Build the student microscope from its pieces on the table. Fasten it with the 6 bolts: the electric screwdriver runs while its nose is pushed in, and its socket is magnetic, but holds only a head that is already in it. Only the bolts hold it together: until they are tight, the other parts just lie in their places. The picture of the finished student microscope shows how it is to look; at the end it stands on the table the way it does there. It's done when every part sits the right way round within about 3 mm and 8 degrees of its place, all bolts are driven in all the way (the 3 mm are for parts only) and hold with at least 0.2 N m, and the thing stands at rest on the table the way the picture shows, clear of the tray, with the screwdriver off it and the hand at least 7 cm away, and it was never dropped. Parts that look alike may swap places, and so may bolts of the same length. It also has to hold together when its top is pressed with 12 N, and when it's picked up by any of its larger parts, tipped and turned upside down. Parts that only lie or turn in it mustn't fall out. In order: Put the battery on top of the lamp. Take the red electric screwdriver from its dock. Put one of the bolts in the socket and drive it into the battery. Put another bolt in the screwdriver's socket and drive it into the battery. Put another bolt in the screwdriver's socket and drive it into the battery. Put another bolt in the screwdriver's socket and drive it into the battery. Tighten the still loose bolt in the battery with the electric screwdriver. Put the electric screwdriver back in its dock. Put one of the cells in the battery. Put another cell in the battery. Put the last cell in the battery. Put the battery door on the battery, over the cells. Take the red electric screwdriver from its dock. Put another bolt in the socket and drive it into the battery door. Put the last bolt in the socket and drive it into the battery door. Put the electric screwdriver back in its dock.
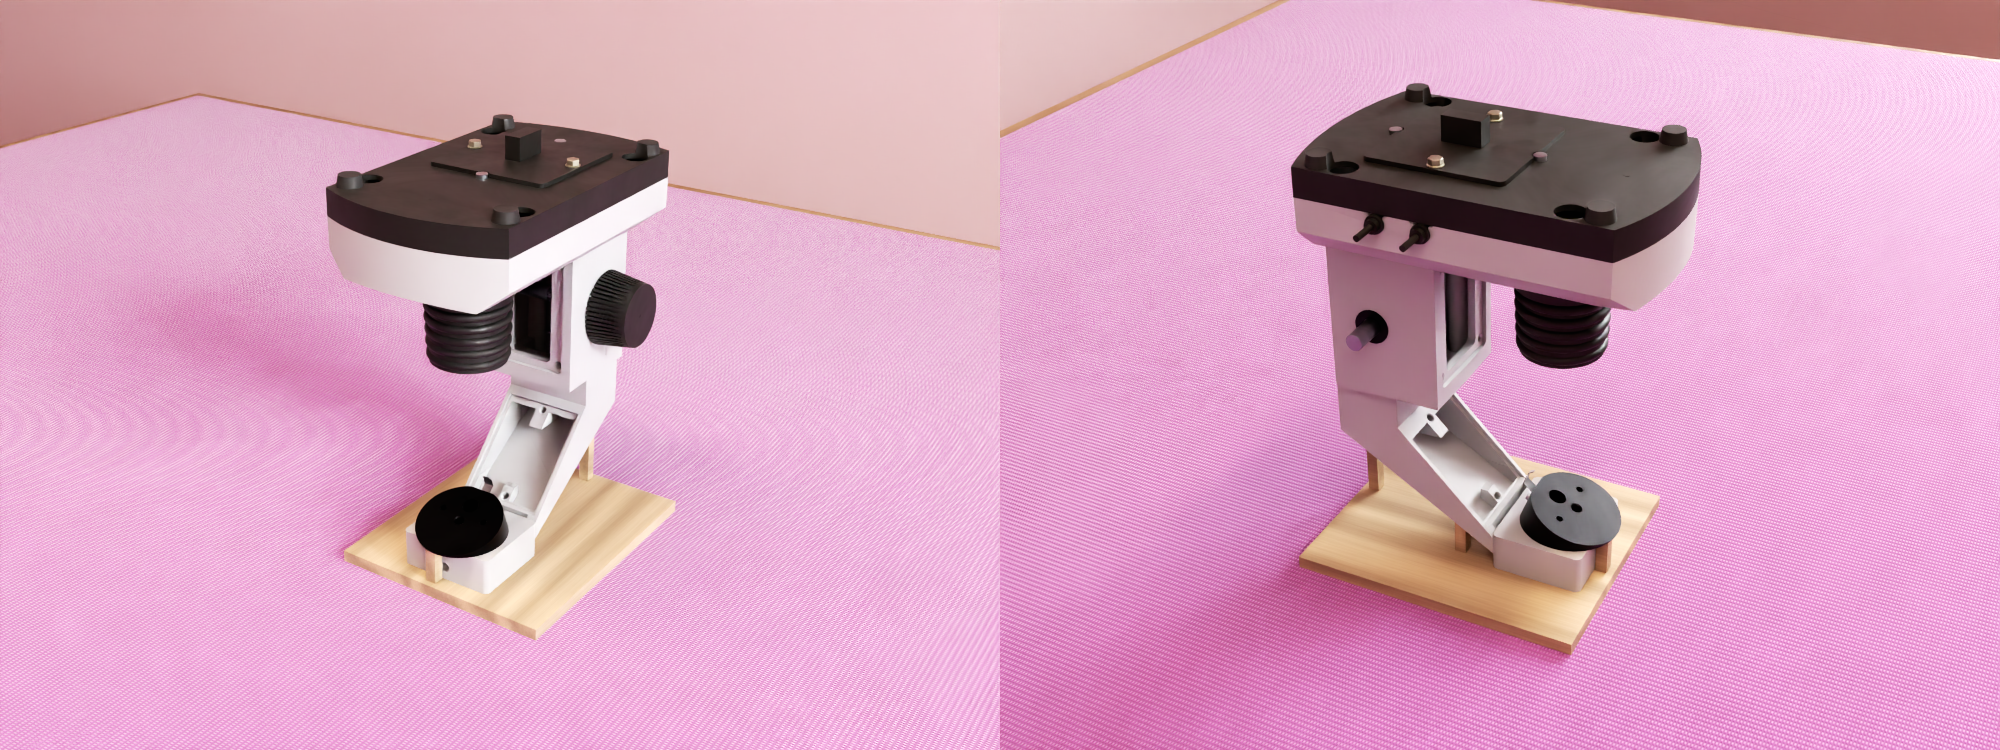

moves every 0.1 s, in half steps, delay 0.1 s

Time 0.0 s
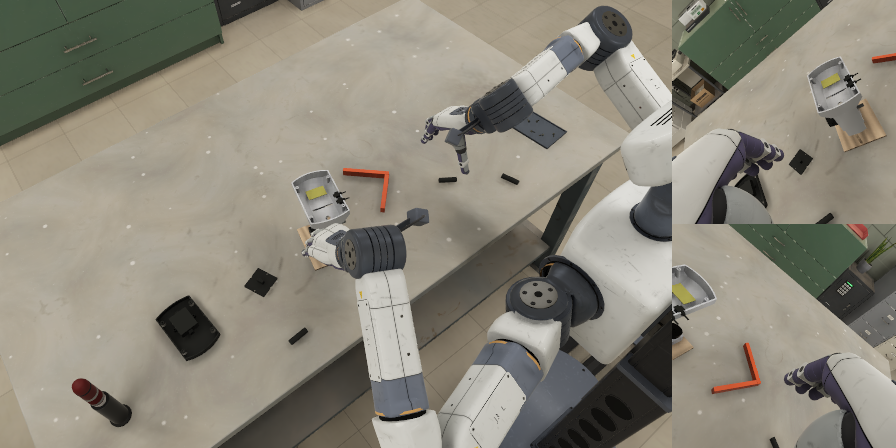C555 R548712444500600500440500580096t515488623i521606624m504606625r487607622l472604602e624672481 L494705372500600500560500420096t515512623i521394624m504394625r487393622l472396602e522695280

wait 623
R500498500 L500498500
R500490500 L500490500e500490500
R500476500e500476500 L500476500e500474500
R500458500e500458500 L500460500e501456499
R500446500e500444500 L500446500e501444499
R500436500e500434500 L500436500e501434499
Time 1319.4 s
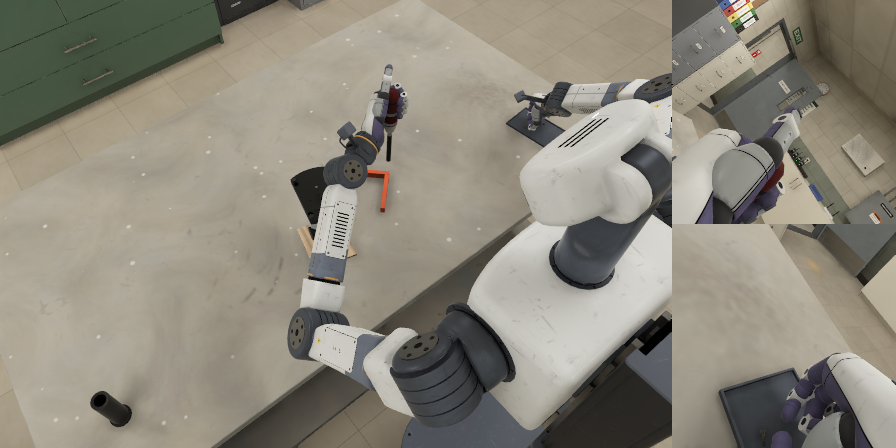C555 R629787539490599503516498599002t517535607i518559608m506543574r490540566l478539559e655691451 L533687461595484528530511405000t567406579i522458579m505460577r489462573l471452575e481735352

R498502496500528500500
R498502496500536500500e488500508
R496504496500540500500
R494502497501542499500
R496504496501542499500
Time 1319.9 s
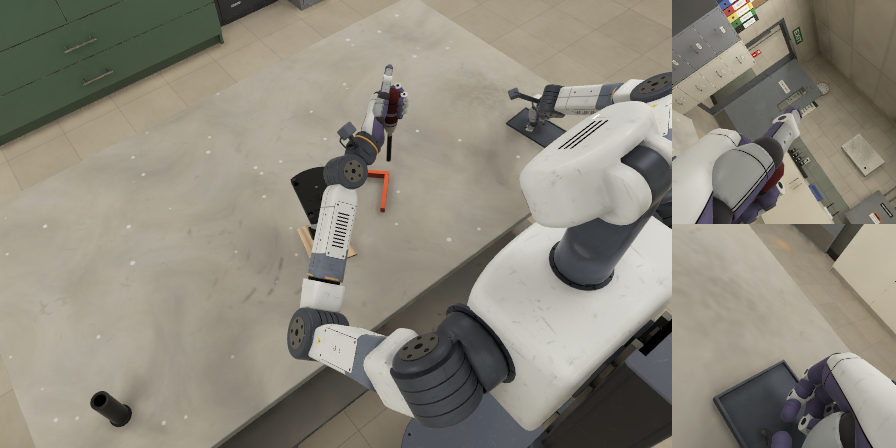C555 R629788538491599506540498591002t517535607i518559608m506543574r490540566l478539559e653692453 L533687461595484528530511405000t567406579i522458579m505460577r489462573l471452575e480735352

R496504496500542500500
R498504496500542500500
R496504496500542500500
R496504496499542499500
R496504496499542499500
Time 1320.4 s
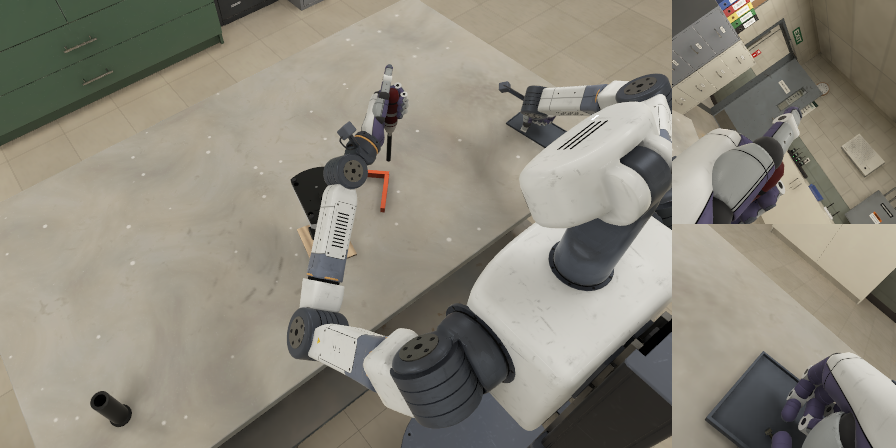C555 R628789538494599509570498572002t517535607i518559608m506543574r490540566l478539559e646695455 L533686461595484528530511405000t567406579i522458579m505460577r489462573l471452575e480735352

R496504496500540500500e458510511
R497504494500538500500
R498506496500530500500 Lr500500496
R498514496500520500500
R500516500500510500500
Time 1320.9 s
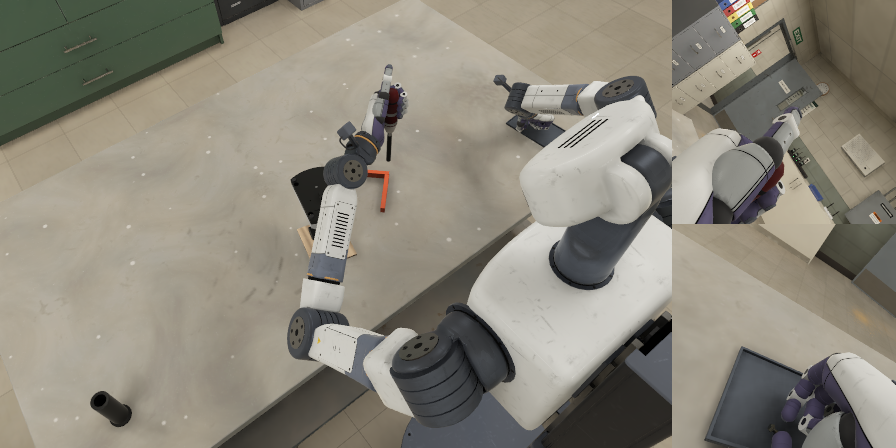C555 R627790537496599510588498548002t517535607i518559608m506543574r490540566l478539559e637698457 L533687461595484528530511405000t567406579i522458579m505460577r489462573l471452575e480735352

R501514501
R503508503 Li500501496
R506506503
R509506505 Lr499500496
R509506505 Lm500500495
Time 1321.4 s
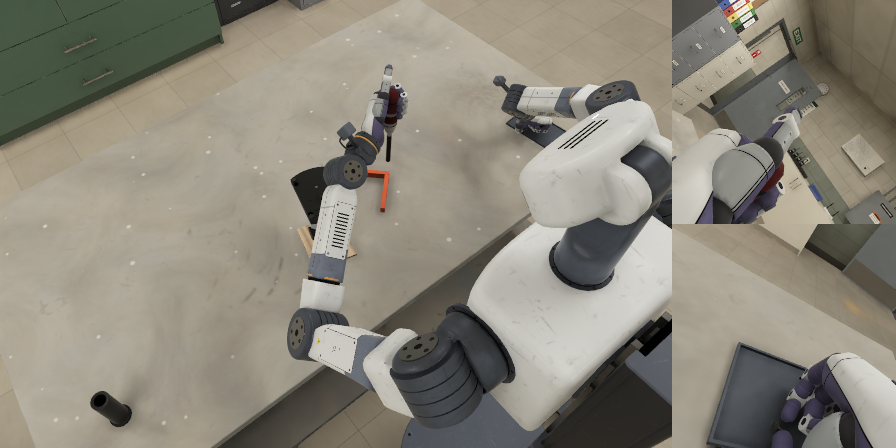C555 R627792537497599510589498545001t517535606i518559608m506543574r490540566l478539559e635700457 L533686460595484528530511405000t567406579i522459579m505460576r489462573l471452575e480735352

R512504505
R510504504
R513502504 Lm500500494r500500496
R512502505
R513500506t500500501
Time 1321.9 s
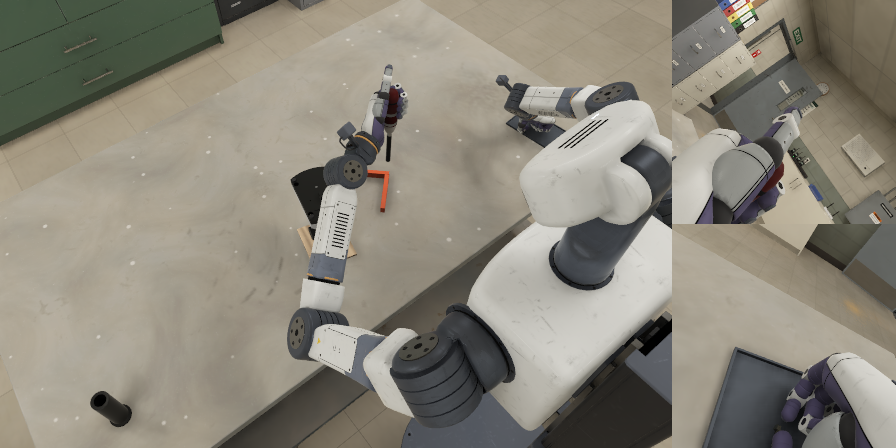C555 R630792538497599510589499545002t517535606i518559608m506543574r490540566l478539559e636700457 L533687461595484528530511405000t567406579i522459579m505461576r488463573l471453575e480735352

R510500507 Ll500501499
R507498504 Lr500500496
R501496501
R500494500 Ll500501498
Li500501496
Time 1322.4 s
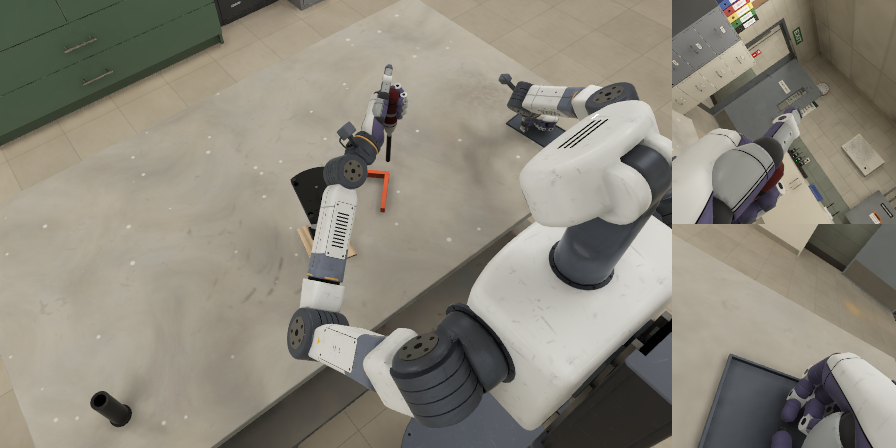C555 R632792539497599510589498545002t517535607i518559608m506543574r490540566l478539559e636700457 L533687461595484528530511405000t567406579i522459579m505461576r489463572l471453575e480735352

hold
Rt500500499 Lr500500496
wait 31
R501494499
R506486497
R509478490
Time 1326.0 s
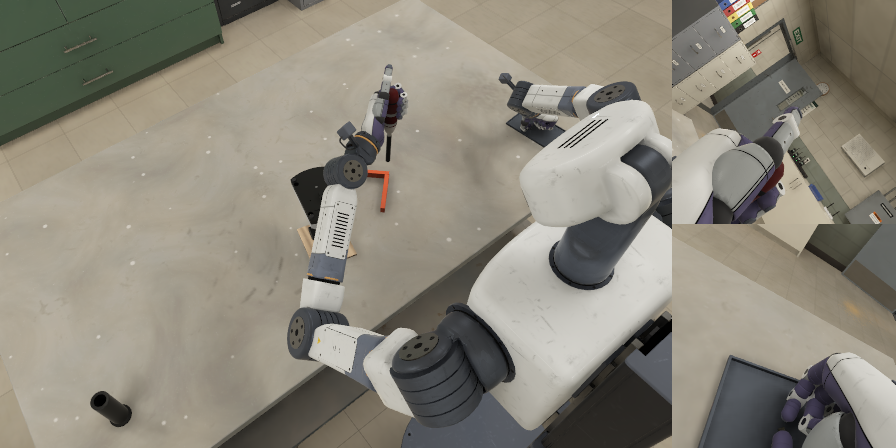C555 R631791539497599510589498545002t517535606i518559608m506543574r490540566l478539559e637699457 L533687461595484528530511405000t568406579i522459579m505461576r489463572l471454575e480735352

R512478481
R510482482
R505492488
hold
hold
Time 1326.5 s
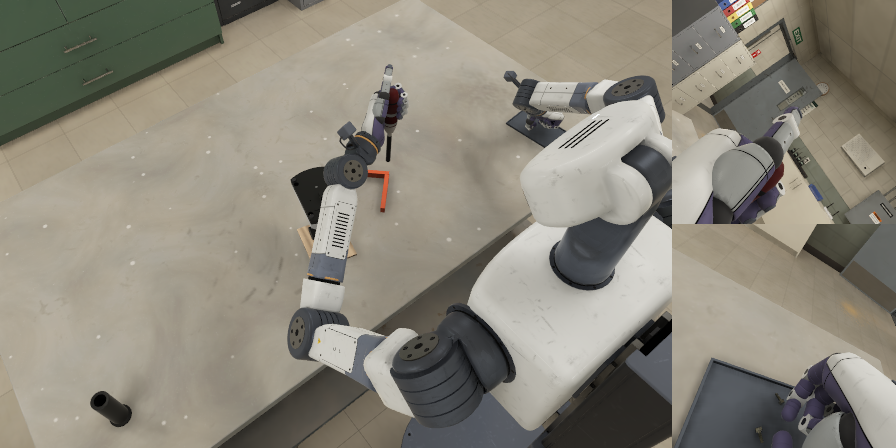C555 R633787536497599510589498545002t517535606i518559608m506543574r490540566l478539559e643695456 L533686461595484528530511405000t568406579i522459579m505461576r489463572l471454575e480735352

hold
hold
hold
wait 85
L499498499 B500499500
R497500497 L496498496 B500498500
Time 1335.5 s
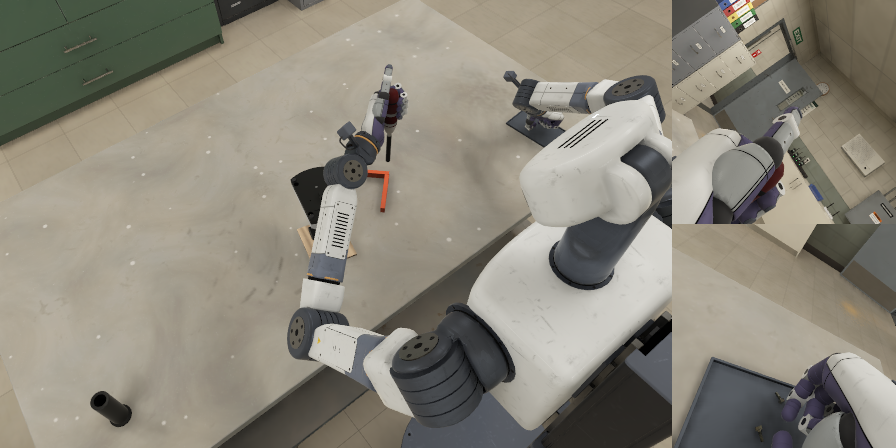C555 R633787536497599510589498545002t517535606i518559608m506543574r490540566l478539559e643695456 L533687461595484528530511405000t568406579i522459579m505461576r489463572l471454575e480735352

R494500495 L494500495 B500496500
R493500493 L493500493 B500495500
R490498493 L491500492 B500493500
R487500491 L487498491 B500492500
R484500488 L484498488 B500491500
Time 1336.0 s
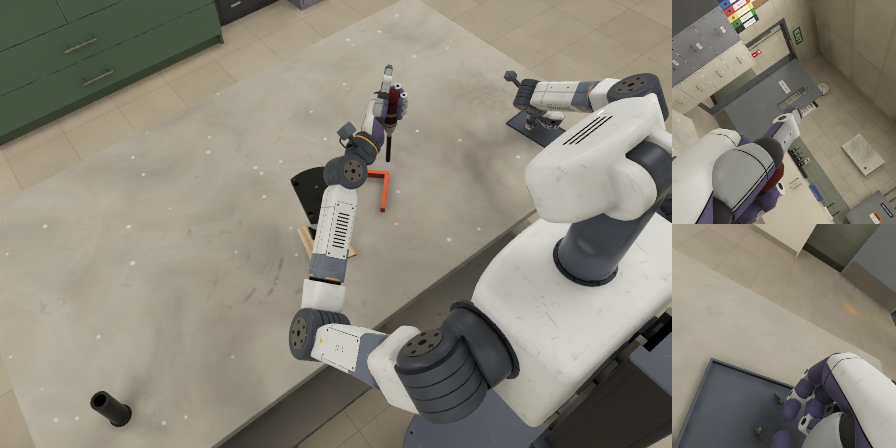C555 R633787536497599510589498545002t517535606i518559608m506543574r490540566l478539559e646695458 L533687461595484528530511405000t568406579i522459579m505461576r489463572l471454575e482735352

R484500485e497492503 L482498487 B500490500
R481500485 L482498484 B500489500
R478500483 L481500483 B500487500
R476502481 L478500483 B500486500
R476500481 L477500484 B500485500
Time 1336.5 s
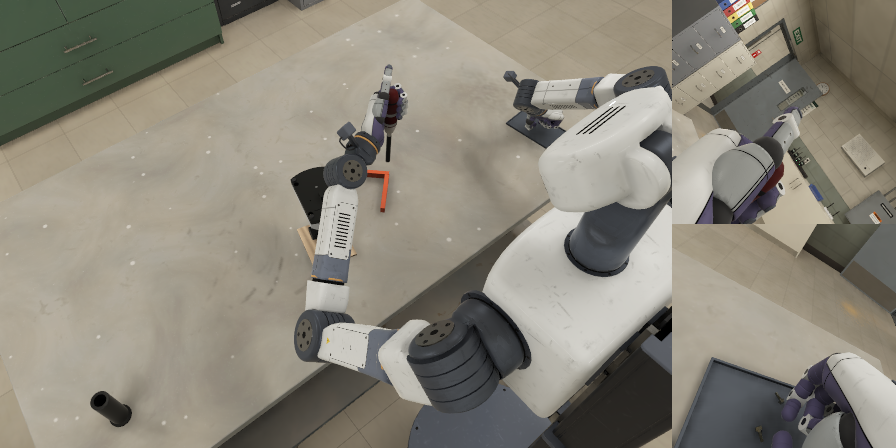C555 R633787536497599510589498545002t517535606i518559608m506543574r490540566l478539559e650694461 L533687461595484528530511405000t568406579i522459579m505461576r489463572l471454575e485736352

R476500481 L476498481 B500485500
R473500479 L473498479 B500484500
R472500477 L472498477 B500484500
R471500479 L471500479 B500483500
R471500479 L472500477r500500496 B500483500
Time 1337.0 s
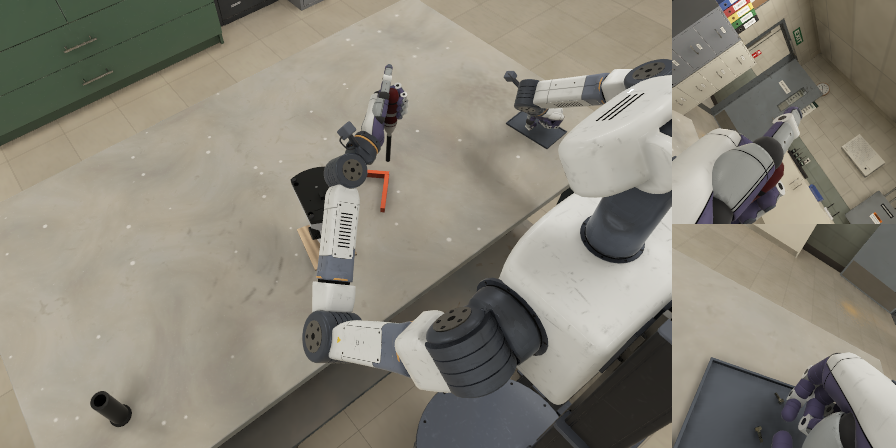C555 R634787536497599510589498545002t517535606i518559608m506543574r490540566l478539559e657694466 L533687461595484528530511405000t568406579i522459579m505461576r489463572l471454575e489737352

R469500478 L470498476 B500482500
R470500476 L472498477 B500482500
R470498476e490496505 L469498478 B500482501
R471500479 L469500478 B500482501
R471500479 L470500476 B500482500
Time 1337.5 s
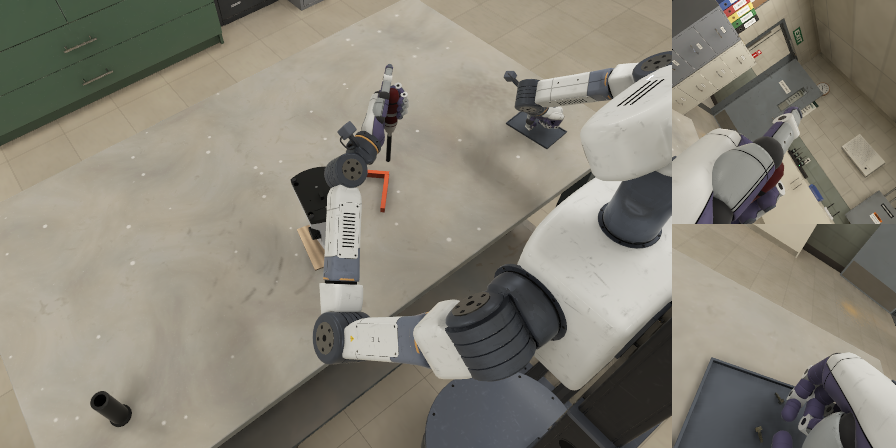C555 R633787536497599510589498545002t517535606i518559608m506543574r490540566l478539559e662693473 L533686461595484528530511405000t568406579i522459579m505461576r489464572l471454575e494737351

R469500478 L472500477 B500482500
R472500477 L473498479r500500495 B500483500
R472500477 L473498479 B500484500
R473500479 L473500479 B500485500
R475500480 L474498482 B500485500
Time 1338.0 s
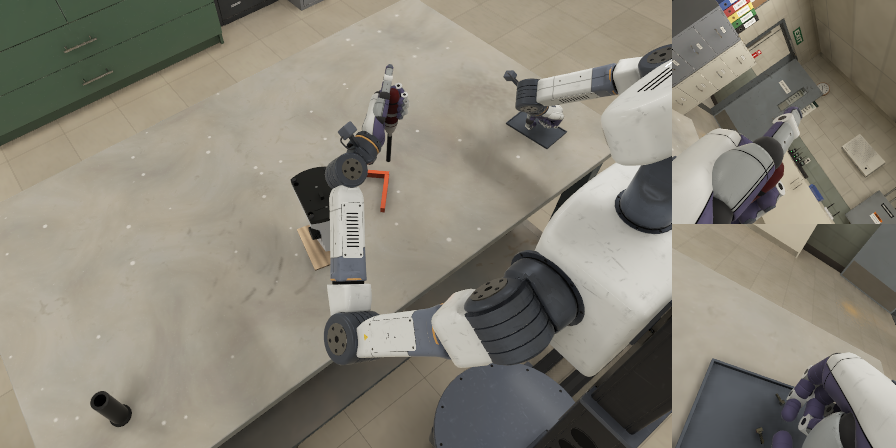C555 R633787536497599510589498546002t517535606i518559608m506543574r490540566l478539559e667694478 L533687461595484528530511405000t568406579i522459579m505461576r489464572l471454575e499737352

R476500481 L476500481l500501498 B500486500
R479500484 L479498484i500501496 B500487500
R481500485e488496505 L482500484 B500488500
R481500485 L481498485 B500489500
R484500488 L482500487 B500490500
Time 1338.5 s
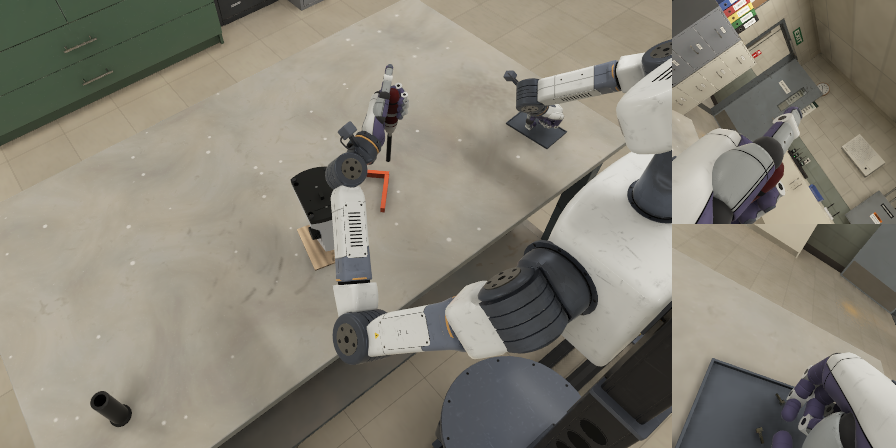C555 R633787536497599510589498546002t517535606i518559608m506543574r490540566l478539559e670694483 L533687461595484528530511405000t568406579i522460578m505461575r489464571l471454574e503738352

R487500488 L484498488 B500491500
R488500489 L488500489m500500494 B500492500
R491500492 L491498492 B500494500
R491498495 L493498493 B500496500
R493498496 B500497500
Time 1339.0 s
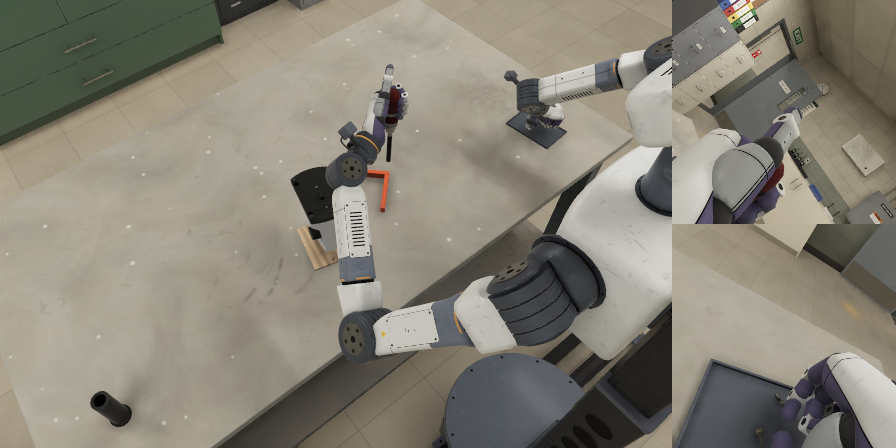C555 R634787536497599510589498545002t517535606i518559608m506543574r490540566l478539559e672694485 L533686461595484528530511405000t568406579i522460578m505462575r489464571l471454574e505738353

L497500497i500501496
hold
hold
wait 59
R500494500500506500500
R499486499501514499500
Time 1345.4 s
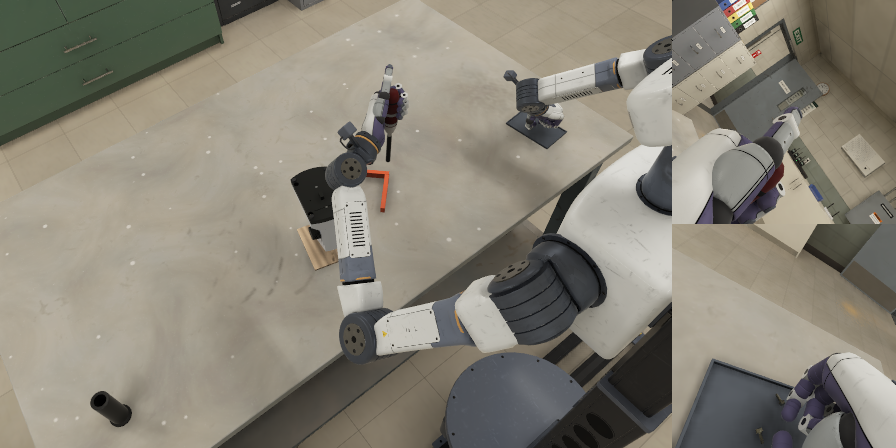C555 R634787536497599510589498545002t517535606i518559608m506543574r490540566l478539559e672694486 L533687461595484528530511405000t568406579i522460578m505462575r489464571l471454574e506738353

R496480499501526499500
R493478499501534499500
R491482498501540499500
R490486496501540499500
R490492496500540500500
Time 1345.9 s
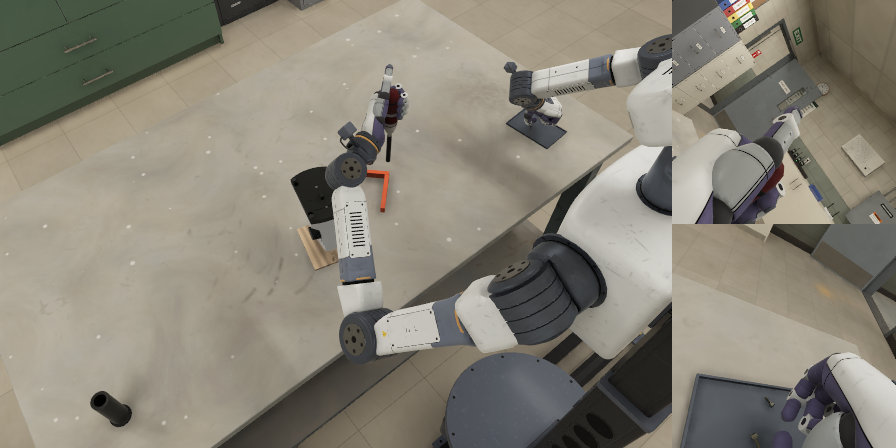C555 R632783536501599512597497522002t517535606i518559608m506543574r490540566l478539559e666695486 L533687461595484528530511405000t568406579i522460578m505462575r489464571l471454574e506738353

R490494496500540500500
R491498495500540500500
R491502495500540500500e462510501
R491508495499540501500
R493514496499540501500
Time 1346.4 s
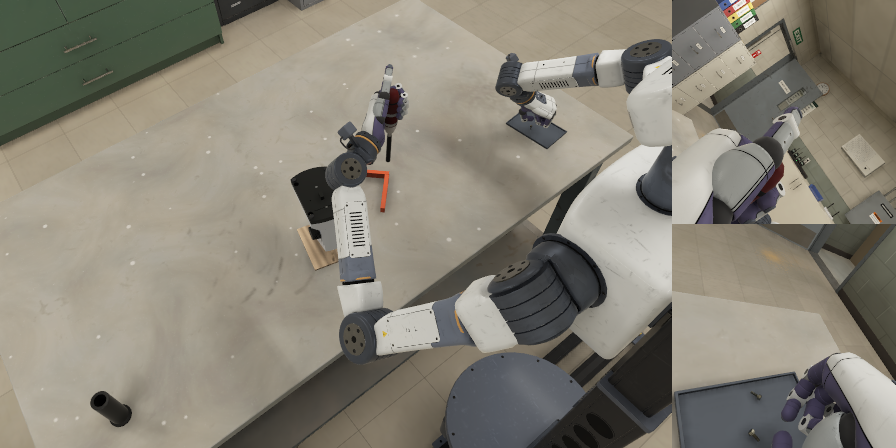C555 R630782535504599511599497489002t517535606i518559608m506543574r490540566l478539559e658698487 L533686461595484528530511405000t568406579i522460578m505462575r489464571l471454574e506737353

R496522496499534501500
R499526499499524501500
R500520500499512501500
hold
R500502500
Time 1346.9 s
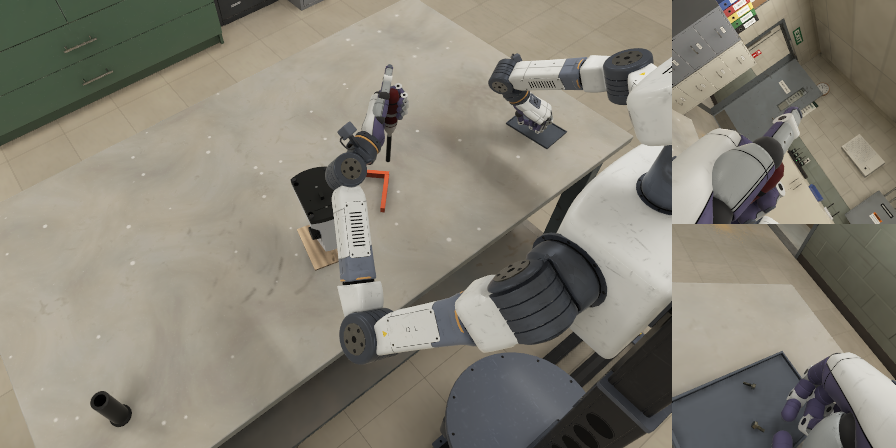C555 R629787535505599509595498468002t517535606i518559608m506543574r490540566l478539559e652702486 L533687461595484528530511405000t568406579i522460578m505462575r489464571l471454574e506737353

hold
hold
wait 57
R501502501
R505508510500496500500
R508516515501492499500
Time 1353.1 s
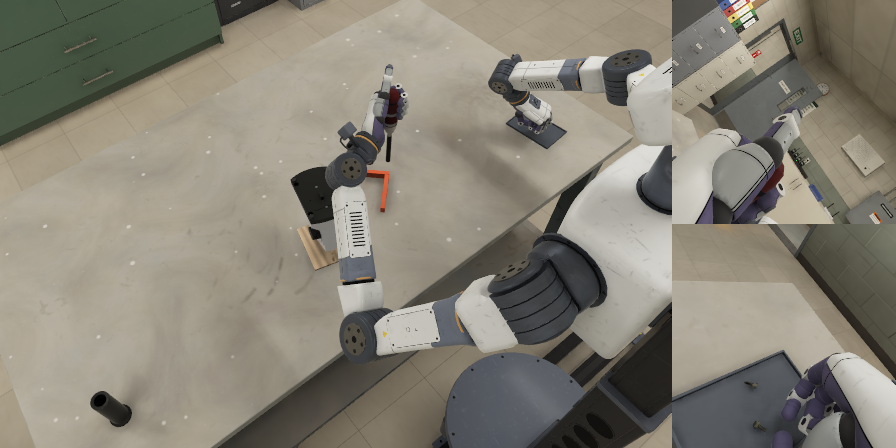C555 R630787535505599509595498469002t517535606i518559608m506543574r490540566l478539559e651702485 L533687461595484528530511405000t568406579i522460578m505462575r489464571l471454574e506737353

R508520515501490499500
R505520512501492501500
R502516507
R499512501
R500510497
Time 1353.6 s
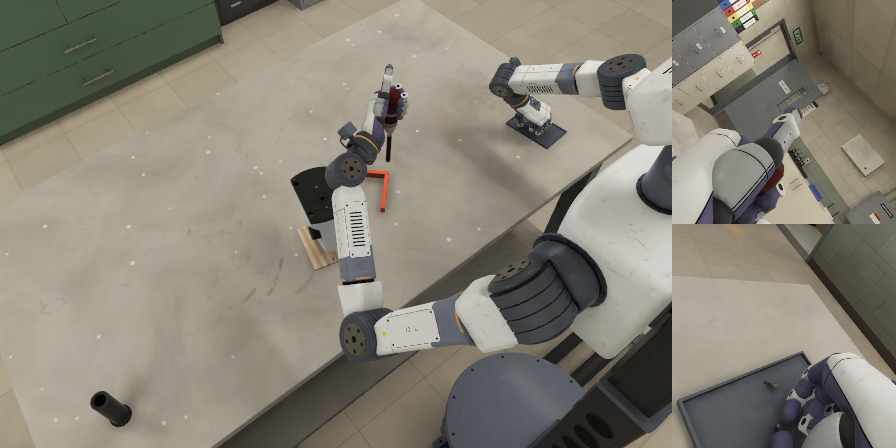C555 R630792538504599510597498474002t517535606i518559608m506543574r490540566l478539559e649705485 L533687461595484528530511405000t568406579i522460578m505462575r489464571l471454574e506737353

R500508497
hold
R500502500t500500501
Ri500500501
hold
Rt500499501
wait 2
Ri499500500
hold
Rt500501501i500498500
Rt500501499i500498499
Rt501504498i501496498m500500497r500500497l501500498
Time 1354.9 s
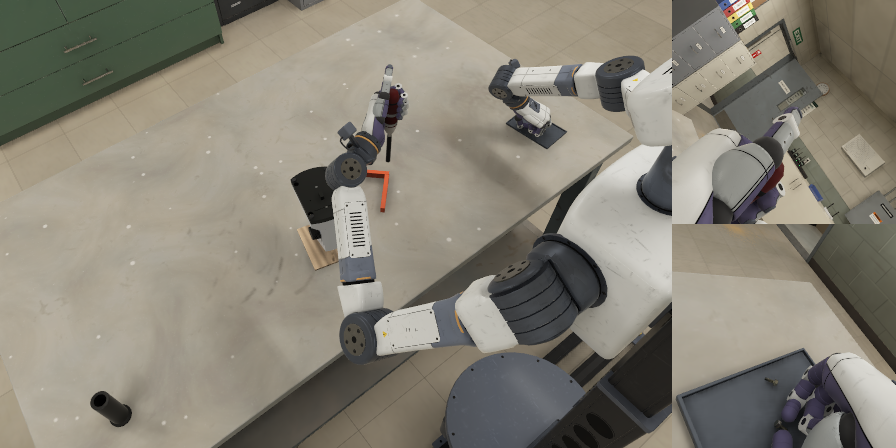C555 R630792537504599510597498474000t518536606i518558608m506543574r490540566l478539559e649705484 L533687461595484528530511405000t568406579i522460578m505462575r489464571l471454574e506737353

Ri501496498
Rm500500497r500500497l501501497
Rm500500497r500500497
R500500500t500501500i500499500m500500497r500500497l500500498
Rt500502500i500498500m500500497r500500497l500500498
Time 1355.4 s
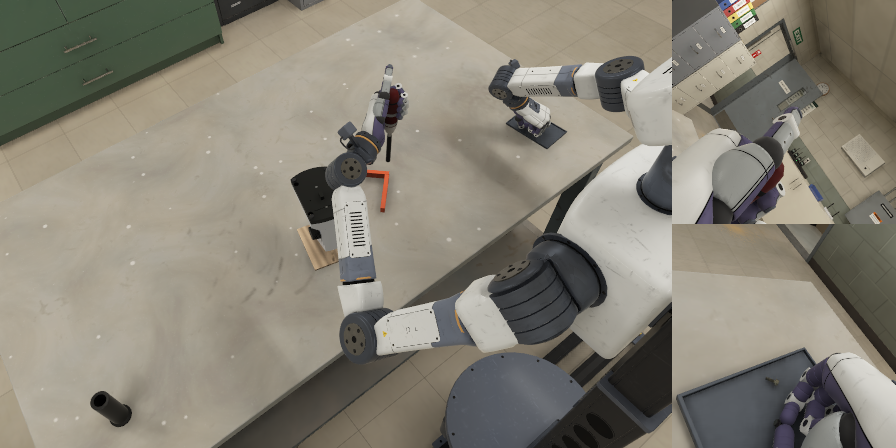C555 R630793537504599510597498474000t518539604i519554606m506543569r490540561l479540556e649705484 L533687461595484528530511405000t568406579i522460578m505462575r489464571l471454574e506737353

R500502500m500500497r500500497l500500498
Ri500498500m500500497l500501498
Rt500502500m500500497r500501497l500501498
Rm500500497l500501498
Rt500503499m500501498l500501498
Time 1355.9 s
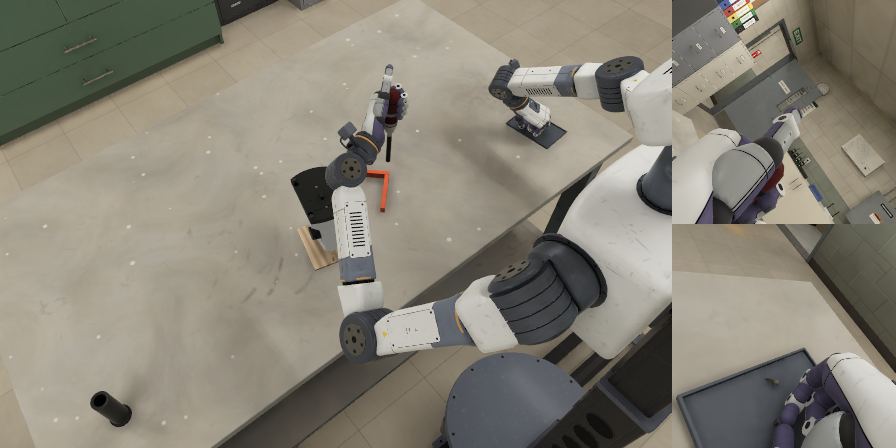C555 R630793537504599510597498474000t518540605i519554606m506543565r491541557l478541553e649705484 L533686461595484528530511405000t568406579i522460578m505462575r489464571l471454574e506737353

R501502499i501497499r499501499
R501498499m500502499
R500496500r499502499
R501492501i500497499
R500490500t500503499
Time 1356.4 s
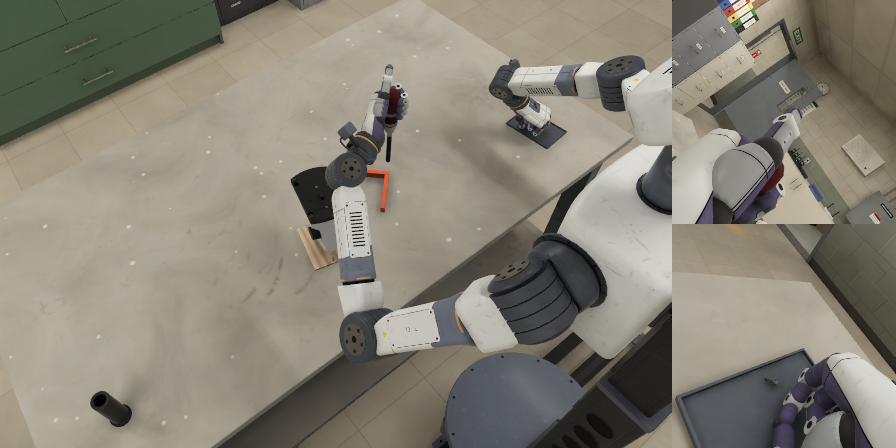C555 R630792537504599510597498474000t518540605i520553607m506545563r490542556l478542551e650705484 L533687461595484528530511405000t568406579i522460578m505462575r489464571l471454574e506738353

hold
hold
hold
Ri501496498
hold
Rt500504498
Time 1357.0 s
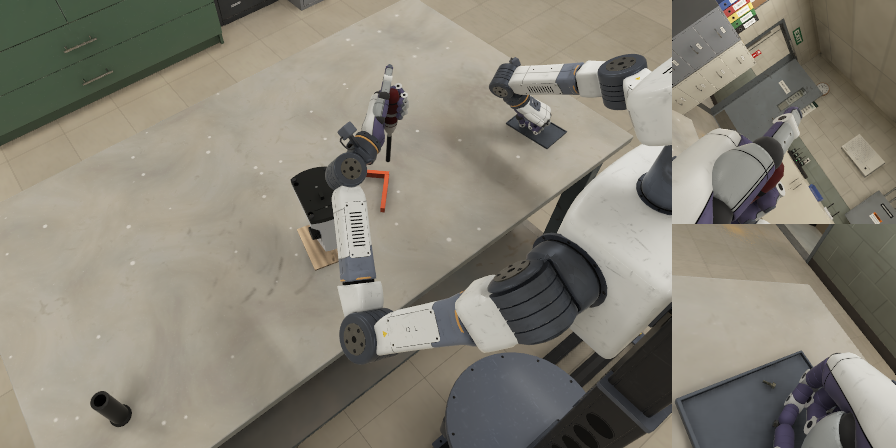C555 R630791537504599510597498474000t518540605i519553607m506545563r490543556l478542551e650704485 L533687461595484528530511405000t568406579i522460578m505462575r489464571l471454574e506737353

hold
hold
hold
R500498500t500503499i500497498
R500492500i500498499m500499501r500500501
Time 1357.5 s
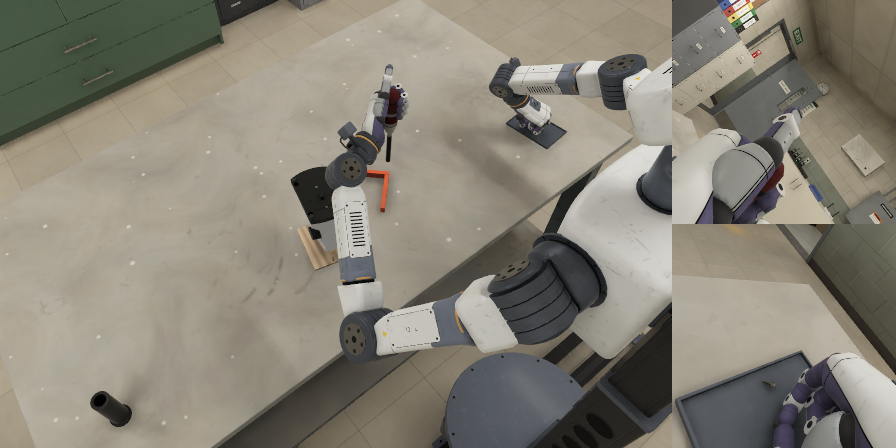C555 R631791537504599510597498474000t518540605i520553607m506545563r490543556l478542551e650704485 L533687461595484528530511405000t568406579i522460578m505462575r489464571l471454574e506737353

R500484500t501502499m500499502l501499501
R500476500r500500502
R501476501m500500502l501499502
Rm500500502r500499502
R501494499499498499500
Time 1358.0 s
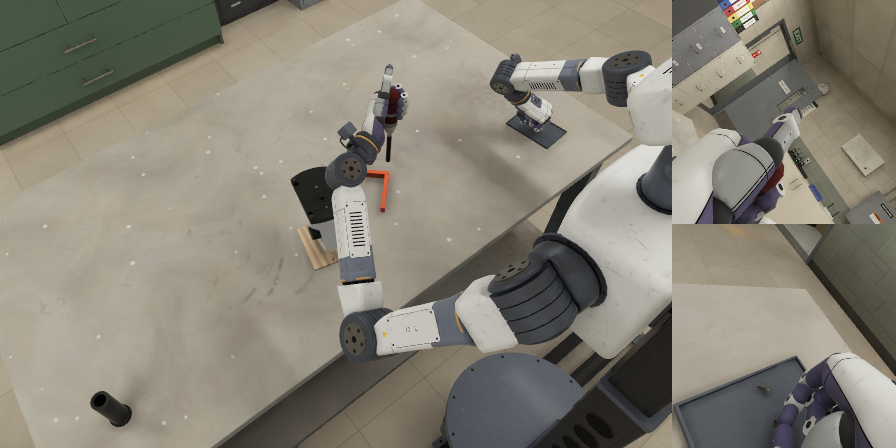C555 R631787538504599510597498474000t518540606i519553607m506544565r490542558l479541553e653702486 L533687461595484528530511405000t568406579i522460578m505462575r489464571l471454574e506737353

Rt500501499m500500502l500500501
Rr500500501
Ri500499499
hold
hold
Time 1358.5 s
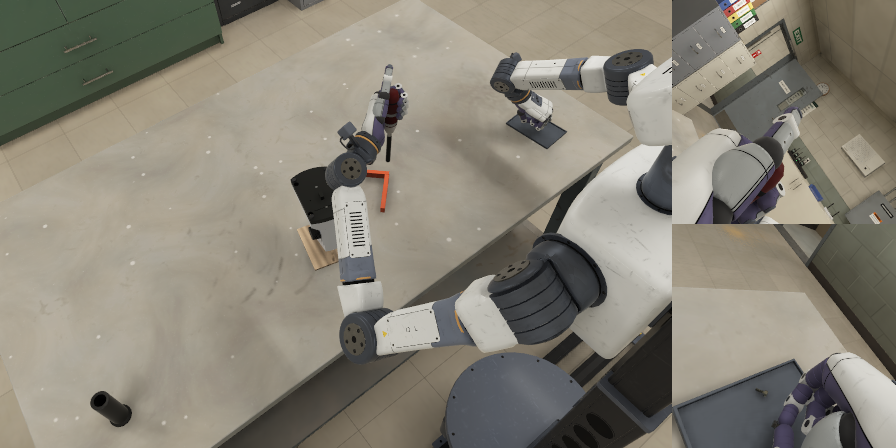C555 R631787537505599509597498475000t518540605i519553607m506544567r490542560l478541554e652702486 L533687461595484528530511405000t568406579i522460578m505462575r489464571l471454574e506737353

Rl500499501
hold
Rm500500501
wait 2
Rt500501500
hold
R500500500
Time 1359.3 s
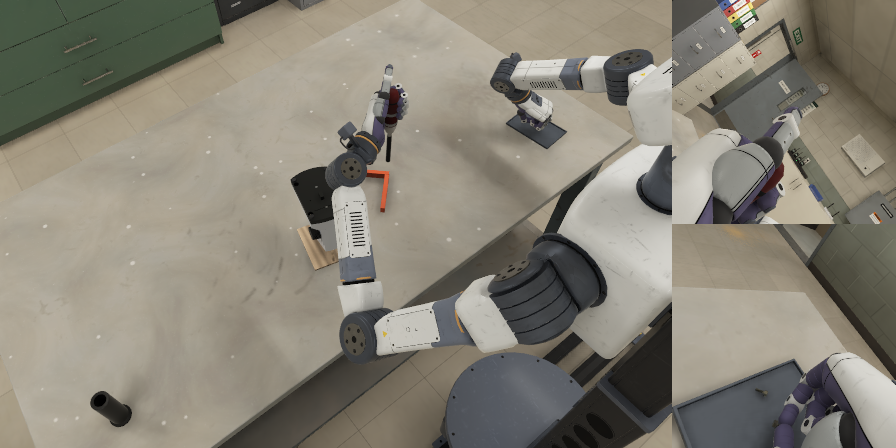C555 R631787537505599509597498475000t518540605i519553607m506544568r490542560l478540555e652702486 L533687461595484528530511405000t568406579i522460578m505462575r489464571l471454574e506737353

hold
hold
hold
hold
hold
R500500500
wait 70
R500498500501500501500
R498492496502494504500
R498484493503488508500e539474508
